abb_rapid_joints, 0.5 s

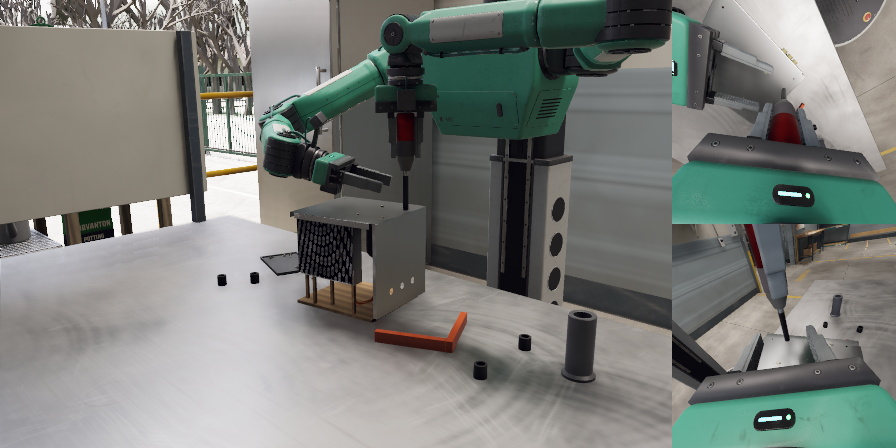R joints 62 26 -77 84 -39 64 -87, 521 63 238, -48 84 -24, 87 50 0, 64. L joints 95 35 -92 115 -86 89 124, 496 105 299, 0 0 -100, -69 72 0, 34. Torso joints 688. Camera 1343 864 438, -64 -73 -24, -75 67 -3
T_ROB_R: MoveAbsJ [61.8,26.0,-77.3,84.2,-39.0,64.1,-86.6], vmax, fine, tool0;
T_ROB_R: g_MoveTo 64.1;
T_ROB_L: MoveAbsJ [94.6,35.4,-92.0,115.2,-86.4,89.1,123.8], vmax, fine, tool0;
T_ROB_L: g_MoveTo 34.2;
Set_torso [687.7];

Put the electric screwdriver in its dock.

T_ROB_R: MoveAbsJ [61.8,26.1,-77.3,84.4,-39.1,64.0,-86.6], vmax, fine, tool0;
T_ROB_L: MoveAbsJ [95.3,35.4,-91.5,115.5,-85.5,89.7,124.0], vmax, fine, tool0;
T_ROB_L: g_MoveTo 24.2;
